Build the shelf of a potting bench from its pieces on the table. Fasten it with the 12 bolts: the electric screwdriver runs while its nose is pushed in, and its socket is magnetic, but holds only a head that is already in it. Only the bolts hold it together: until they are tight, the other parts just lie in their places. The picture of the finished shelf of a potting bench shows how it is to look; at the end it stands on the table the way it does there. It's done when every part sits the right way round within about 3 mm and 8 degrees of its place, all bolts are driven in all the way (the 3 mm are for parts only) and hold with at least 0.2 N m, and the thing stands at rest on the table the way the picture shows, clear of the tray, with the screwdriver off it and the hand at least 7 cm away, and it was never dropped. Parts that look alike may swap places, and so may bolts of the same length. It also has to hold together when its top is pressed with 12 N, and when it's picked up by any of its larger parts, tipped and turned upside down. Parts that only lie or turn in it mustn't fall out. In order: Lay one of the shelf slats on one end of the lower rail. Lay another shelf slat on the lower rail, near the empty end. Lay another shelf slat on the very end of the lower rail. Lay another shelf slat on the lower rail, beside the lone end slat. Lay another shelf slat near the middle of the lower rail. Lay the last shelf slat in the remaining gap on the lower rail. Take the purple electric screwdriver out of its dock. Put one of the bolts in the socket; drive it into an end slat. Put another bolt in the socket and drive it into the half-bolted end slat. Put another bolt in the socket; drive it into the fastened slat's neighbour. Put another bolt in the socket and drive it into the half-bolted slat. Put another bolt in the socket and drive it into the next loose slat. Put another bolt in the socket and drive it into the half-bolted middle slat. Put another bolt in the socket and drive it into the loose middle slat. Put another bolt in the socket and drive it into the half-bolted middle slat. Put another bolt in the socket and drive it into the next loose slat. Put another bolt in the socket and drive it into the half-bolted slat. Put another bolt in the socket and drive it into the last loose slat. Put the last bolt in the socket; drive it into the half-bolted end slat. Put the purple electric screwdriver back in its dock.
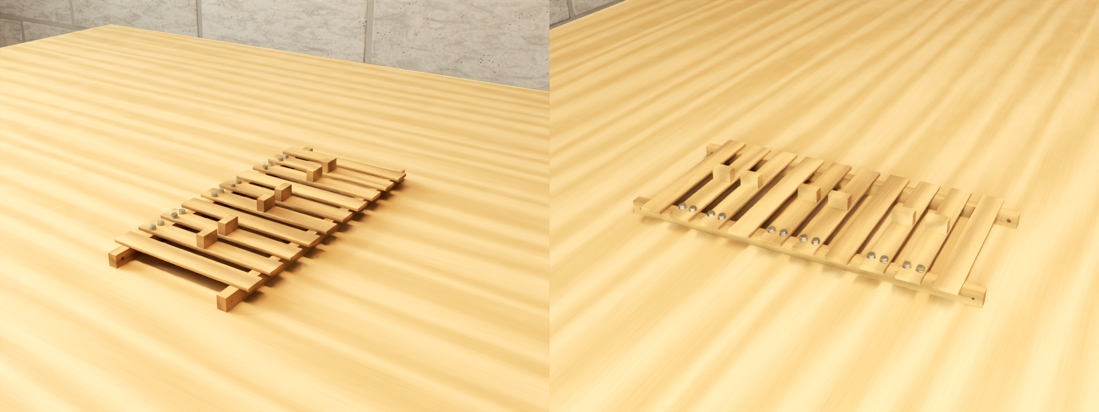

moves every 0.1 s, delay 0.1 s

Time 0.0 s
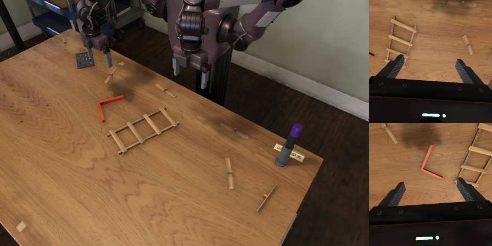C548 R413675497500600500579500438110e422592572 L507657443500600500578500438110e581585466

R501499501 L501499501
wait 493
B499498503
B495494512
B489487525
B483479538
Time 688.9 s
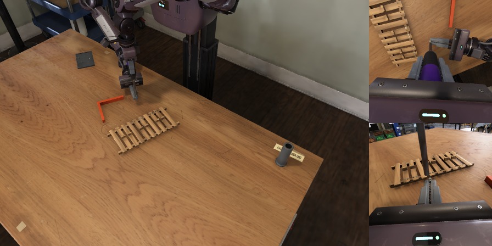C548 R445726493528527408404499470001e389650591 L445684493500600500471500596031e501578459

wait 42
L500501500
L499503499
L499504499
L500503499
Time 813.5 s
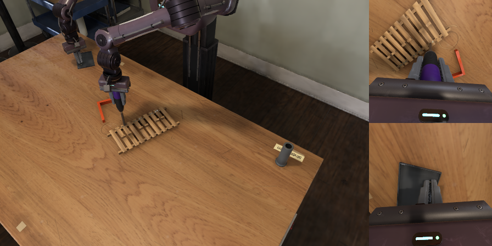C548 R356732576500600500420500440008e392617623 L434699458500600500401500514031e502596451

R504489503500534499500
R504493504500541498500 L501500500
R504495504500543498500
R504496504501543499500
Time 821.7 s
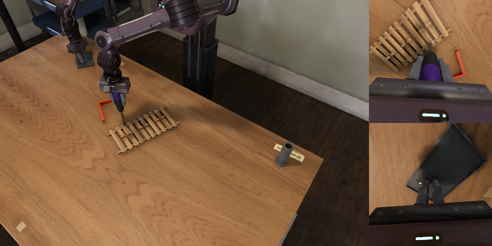C548 R359737583506600497546500589008e393617625 L434701458500600500401500514031e501597451

L502503501
R501501500
hold
hold
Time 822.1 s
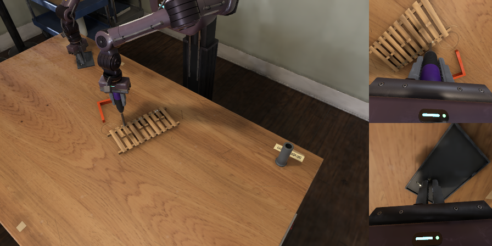C548 R358739582506600497547500588008e392618624 L434701458500600500401500514031e501597451

R501499500500500500503
R501499500500500500503 L502503500
R501499500500500500503
R501499500500500501503
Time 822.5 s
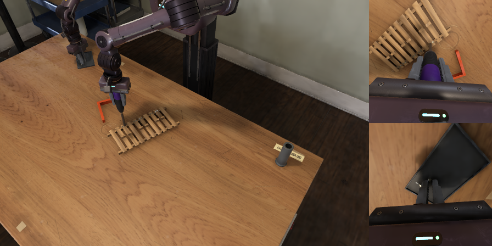C548 R358739582506600497547500588008e392618624 L434701458500600500401500514031e501597451

R501499500500500501503
R502499500500500500496
hold
hold
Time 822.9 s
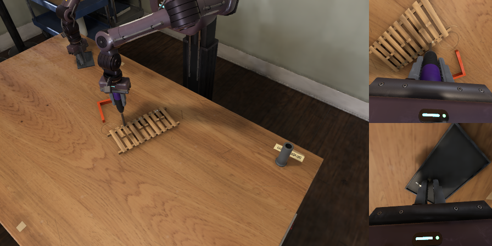C548 R358739582506600497547500588011e392618624 L434701458500600500401500514031e501597451

hold
hold
hold
hold
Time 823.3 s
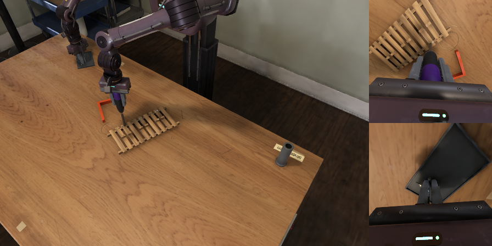C548 R358739582506600497547500588004e392618624 L434701458500600500401500514031e501597451

hold
hold
hold
L502503500
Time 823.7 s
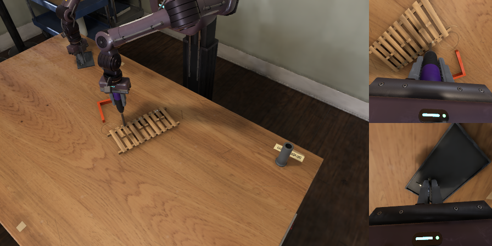C548 R358739582506600497547500588004e392618624 L434701458500600500401500514031e501597451

hold
hold
hold
L502503501
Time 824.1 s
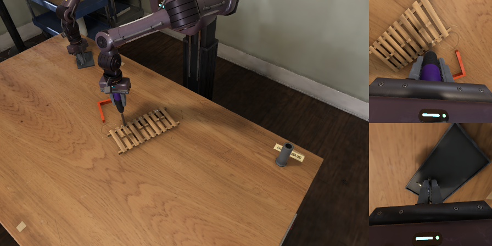C548 R358739582506600497547500588004e392618624 L434701458500600500401500514031e501597451

hold
hold
L502503500
hold
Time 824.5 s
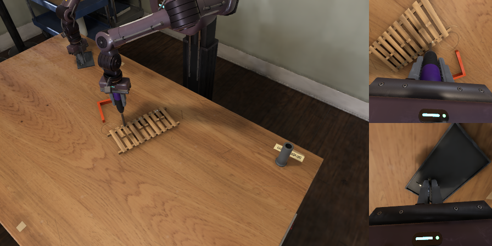C548 R358739582506600497547500588004e392618624 L434701458500600500401500513031e501597451

hold
hold
L502503500
hold
